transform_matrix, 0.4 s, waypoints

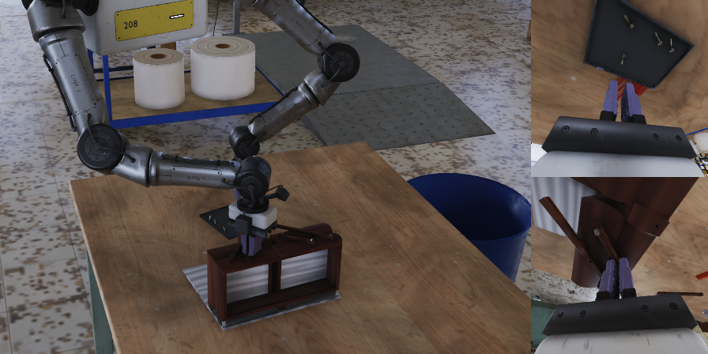R 506 -5 183, 0 0 -100, 91 41 0, 6. L 142 222 63, 0 0 -100, -97 -24 0, 10. Base. Camera 1778 -906 1174, -71 52 -46, 58 81 2
right matrix: -0.411 0.912 -0.003 0.506 0.912 0.411 -0.003 -0.005 -0.001 -0.004 -1.000 0.183; gripper: 0.006
left matrix: 0.243 -0.970 0.002 0.142 -0.970 -0.243 0.005 0.222 -0.004 -0.003 -1.000 0.063; gripper: 0.010
base: 0.000 0.000 0.000

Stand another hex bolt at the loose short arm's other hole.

right matrix: 0.098 0.995 0.003 0.514 0.995 -0.098 0.001 -0.004 0.002 0.003 -1.000 0.181; gripper: 0.000
left matrix: 0.243 -0.970 0.003 0.143 -0.970 -0.243 0.004 0.222 -0.003 -0.004 -1.000 0.063
